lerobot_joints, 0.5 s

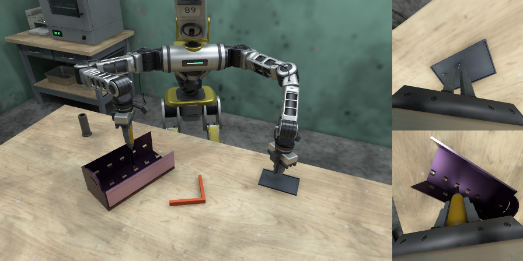R joints 97 56 -86 94 -85 99 -41, 464 -294 185, 0 0 -100, 99 -17 0, 31. L joints 94 31 -117 58 -73 71 132, 574 275 36, 0 0 -100, 94 33 0, 13. Torso joints 328. Base. Camera 1357 -155 824, -81 11 -58, 13 99 1
{"right_j1.pos": 96.7, "right_j2.pos": 55.9, "right_j3.pos": -85.7, "right_j4.pos": 94.4, "right_j5.pos": -85.1, "right_j6.pos": 99.4, "right_j7.pos": -41.1, "right_grip.pos": 28, "left_j1.pos": 94.1, "left_j2.pos": 31.5, "left_j3.pos": -117.2, "left_j4.pos": 57.5, "left_j5.pos": -72.8, "left_j6.pos": 71.2, "left_j7.pos": 131.6, "left_grip.pos": 12, "t1.pos": 328.5, "forward.pos": 0.0, "left.pos": 0.0, "turn_left.pos": 0.0}

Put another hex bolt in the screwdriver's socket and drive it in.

{"right_j1.pos": 96.0, "right_j2.pos": 56.1, "right_j3.pos": -86.0, "right_j4.pos": 94.6, "right_j5.pos": -85.6, "right_j6.pos": 98.7, "right_j7.pos": -41.2, "right_grip.pos": 0, "left_j1.pos": 94.1, "left_j2.pos": 31.5, "left_j3.pos": -117.2, "left_j4.pos": 57.5, "left_j5.pos": -72.8, "left_j6.pos": 71.2, "left_j7.pos": 131.6, "left_grip.pos": 12, "t1.pos": 328.6, "forward.pos": 0.0, "left.pos": -0.1, "turn_left.pos": 0.0}
